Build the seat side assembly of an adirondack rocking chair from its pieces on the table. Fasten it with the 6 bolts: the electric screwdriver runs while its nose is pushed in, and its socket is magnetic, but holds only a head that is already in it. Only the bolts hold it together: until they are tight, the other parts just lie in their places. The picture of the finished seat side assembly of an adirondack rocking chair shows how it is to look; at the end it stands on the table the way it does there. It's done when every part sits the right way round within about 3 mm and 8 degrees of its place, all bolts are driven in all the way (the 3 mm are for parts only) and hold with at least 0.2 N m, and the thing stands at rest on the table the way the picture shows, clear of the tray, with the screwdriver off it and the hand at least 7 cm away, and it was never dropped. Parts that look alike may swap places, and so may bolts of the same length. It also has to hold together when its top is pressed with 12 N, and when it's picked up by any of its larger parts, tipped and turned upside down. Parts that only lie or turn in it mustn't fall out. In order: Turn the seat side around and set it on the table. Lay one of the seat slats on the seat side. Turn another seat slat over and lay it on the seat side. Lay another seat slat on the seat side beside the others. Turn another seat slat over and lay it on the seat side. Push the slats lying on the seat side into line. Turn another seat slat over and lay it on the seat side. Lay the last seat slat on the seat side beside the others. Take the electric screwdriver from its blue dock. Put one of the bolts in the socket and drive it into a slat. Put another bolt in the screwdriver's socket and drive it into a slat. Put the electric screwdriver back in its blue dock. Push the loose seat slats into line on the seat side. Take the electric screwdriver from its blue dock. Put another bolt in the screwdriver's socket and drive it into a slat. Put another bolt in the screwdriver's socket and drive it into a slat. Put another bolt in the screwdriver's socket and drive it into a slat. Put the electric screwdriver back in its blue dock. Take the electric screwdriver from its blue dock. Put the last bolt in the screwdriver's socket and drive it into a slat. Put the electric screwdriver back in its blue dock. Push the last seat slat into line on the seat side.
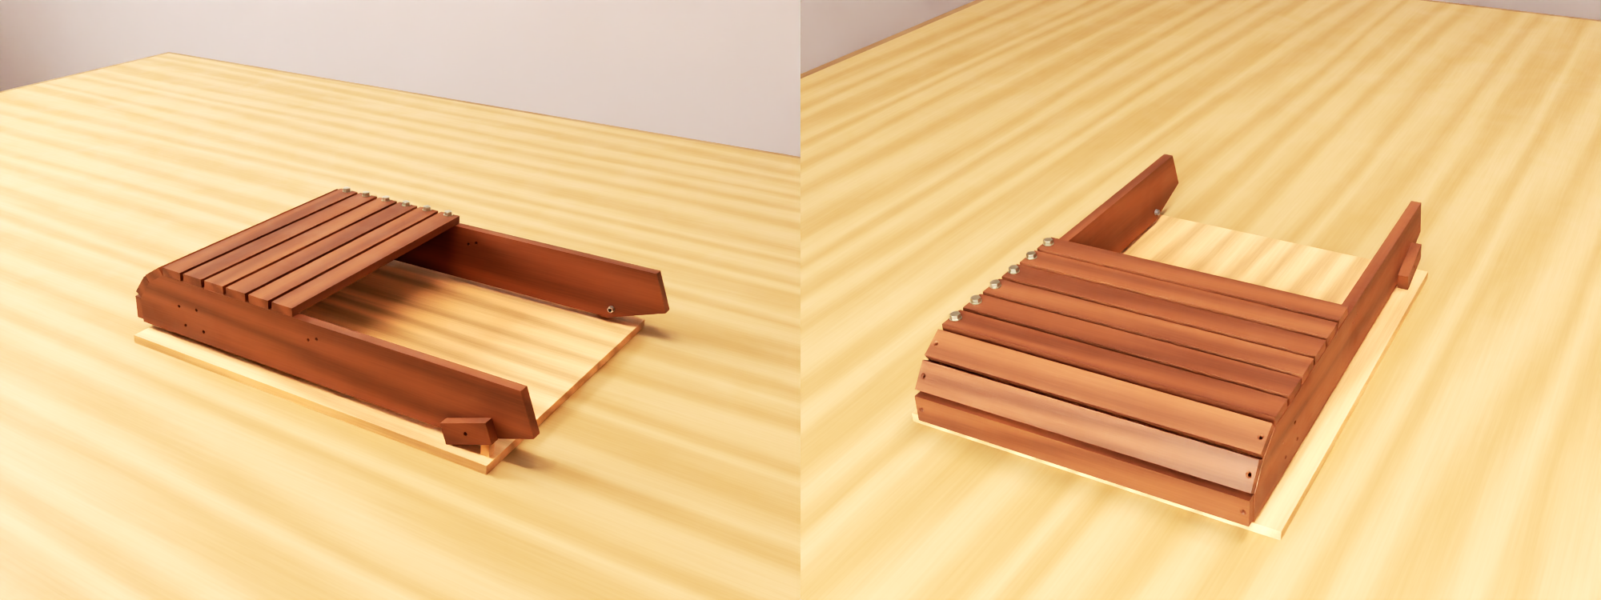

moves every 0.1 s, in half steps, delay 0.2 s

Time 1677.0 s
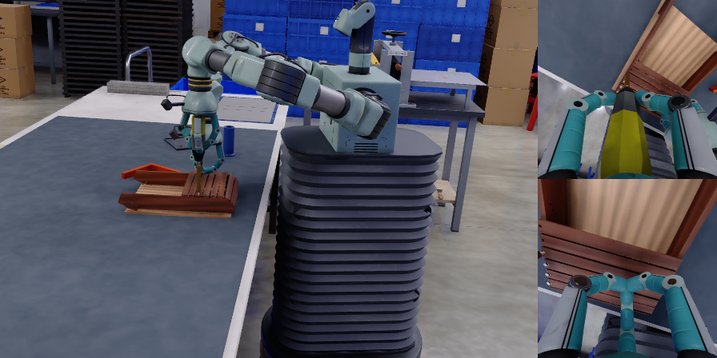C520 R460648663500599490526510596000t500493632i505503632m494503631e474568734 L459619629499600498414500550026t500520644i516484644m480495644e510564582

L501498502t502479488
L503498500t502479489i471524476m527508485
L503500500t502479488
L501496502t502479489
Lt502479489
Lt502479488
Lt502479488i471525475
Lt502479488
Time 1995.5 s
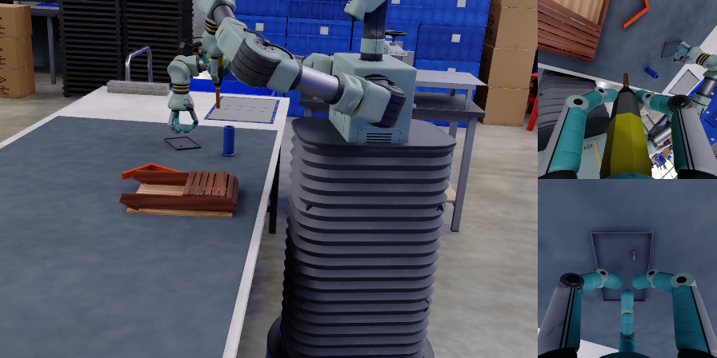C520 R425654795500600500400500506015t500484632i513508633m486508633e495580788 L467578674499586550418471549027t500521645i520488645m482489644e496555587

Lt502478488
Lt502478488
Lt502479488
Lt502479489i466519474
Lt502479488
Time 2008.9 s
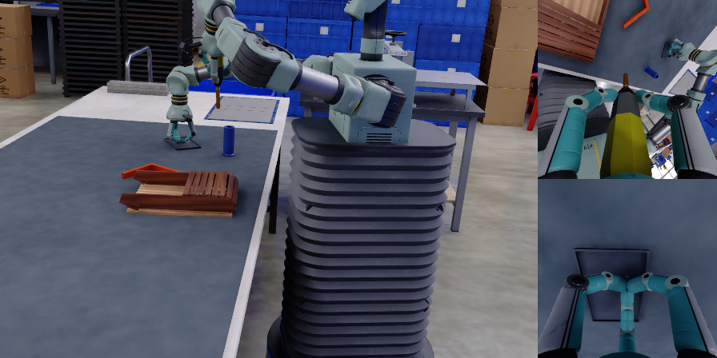C520 R425661789500600499400500500000t500491631i507505630m494503630e494583788 L467578674499586550418471549028t500521645i520488645m482489645e496555586

R531458446484392505500 Lt502482491
R535468438480376511500 Lt502482491
R537476434479368515500 Lt502482491
R537480431478364520500 Lt502482491
R536484430478362523500 Lt502482491
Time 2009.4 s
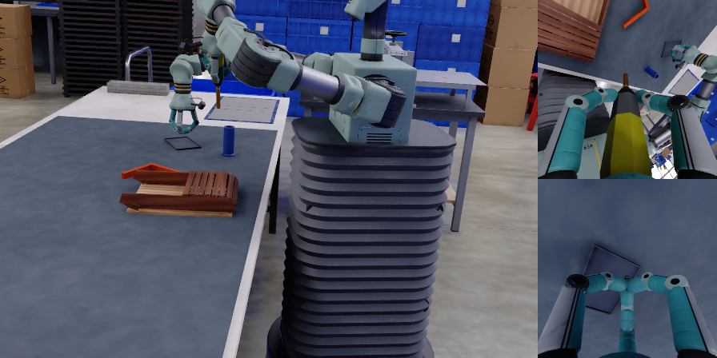C520 R429651780500599490419494442000t500491631i506505630m494503630e500578793 L467578674499586550418471549028t500521645i520488645m482489645e496555586

R535486428477362529500 Lt502482491
R533486430478362533500 Lt502482491
R534484431476364537500i493493494 Lt502482491
R536482433477366542500e516504513 Lt502482491
R537482431477368544500 Lt502482491
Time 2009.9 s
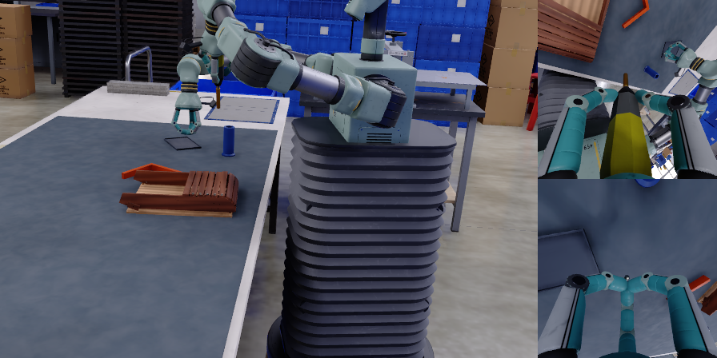C520 R436649766500597474501474403000t500491632i506505630m494503630e504579798 L467578674499586550418471549028t500521645i520488645m482489645e496555586

R537482431478370549500 Lt502482491
R537482429477370554500t500507495 Lt502482491
R537482429478372559500 Lt502482491
R537486429476374563500 Lt502482491
R536484430477376567500 Lt502482491
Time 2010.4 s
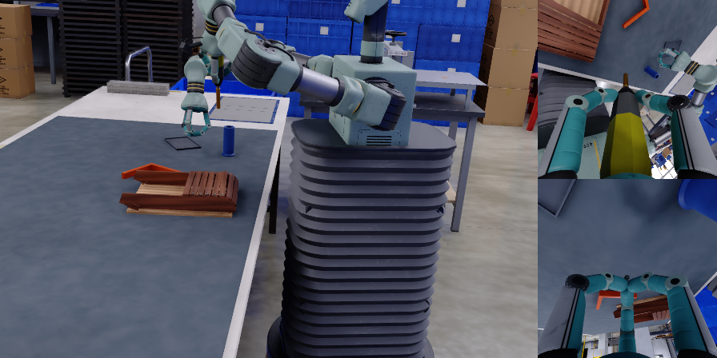C520 R442646752500591459582477447000t500491631i506505630m494503630e508580801 L467578674499586550418471549028t500521645i520488645m482489645e496555587

R536486430477378570500e509516508 Lt502482491
R534486431478380574500 Lt502482491
R534486431478382577500 Lt502482491
R536486433477386580500 L503500500t502482491
R536486430478388584500 L503506503t502482491
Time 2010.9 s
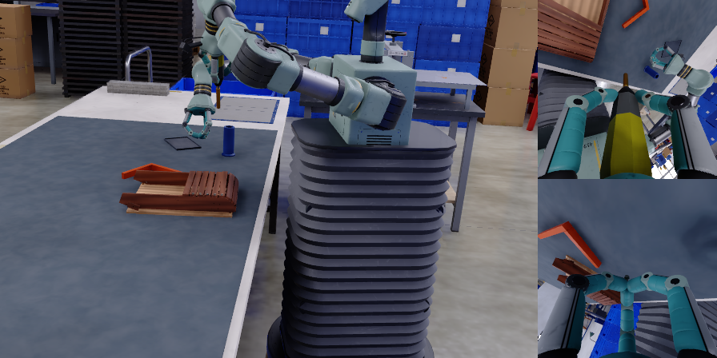C520 R449643738500584445594519528000t500491631i506505630m494503630e511583803 L467577674499586550418471549028t500521645i520488645m482489645e496555587

R536486430476392589500 L502516509t502482491
R534486431476394591500 L503526513t502482491
R533486432476396594500 L502536519t502482491
R533484432477400599500e500524497 L503542523t502482491m526507486
R534484431478402603500 L503546526t502482491i467517477
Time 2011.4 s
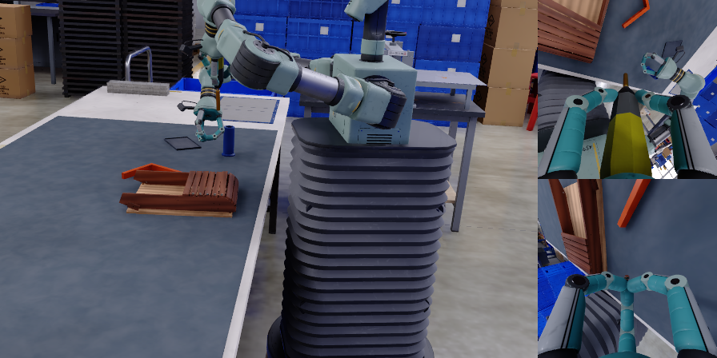C520 R456641725500574433528565571000t500491631i506505630m494503630e513589805 L467581675499586550418471549028t500521645i520488645m482489645e495557588

R537484431476406604500 L503548529t502482491
R536486437478414600500 L503552529t502482491i468517477
R532488444482426592500 L502554532t502482491
R525488454484442575500 L503550529t502482491
R518488465488458556500 L503544526t502482491
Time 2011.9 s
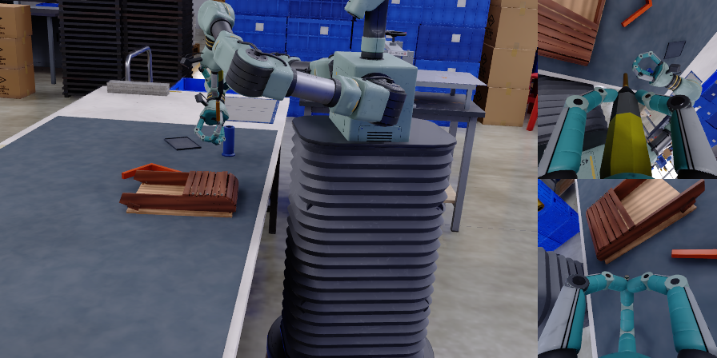C520 R462638712501563422439562549000t500491631i506505630m494503630e514594804 L467591681499586550418471549028t500521645i520488645m482488645e492563590

R512490477492474535500 L504532517t502482491i467517477
Ri493492495 L503522513t502482491
L502512506t502482491
Lt502482491i468517477
Lt502482491m525508486
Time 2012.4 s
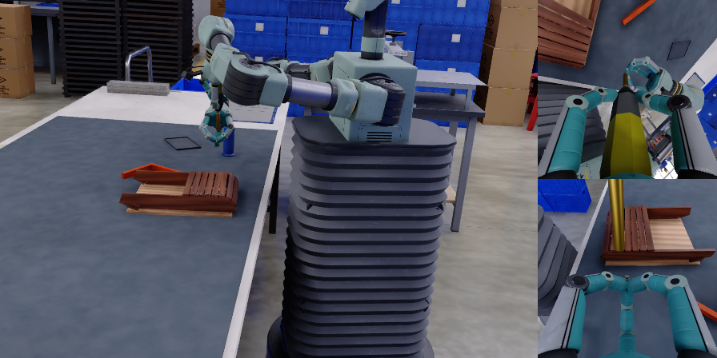C520 R465637706501557418413541528000t500491632i506505630m494503630e514596804 L467599686499586550418471549028t500521645i520488645m482488645e490568593

Lt502482491
Lt502482491i467517477
Lt502482491i467517476
Lt502482491
Lt502482491i467517477
Lt502482491
Ri494492494 Lt502482491
Lt502482491
Lt502482491
